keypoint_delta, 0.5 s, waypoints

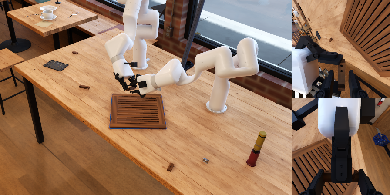R -39 953 1368, 44 57 -69, -64 -34 -69, 65. L -14 950 1346, -73 57 39, 26 75 -61, 30. Camera 1137, 3 60 80, 100 -6 0

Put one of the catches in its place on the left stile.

R500500500495498495504502505 L497503501494483514506517486
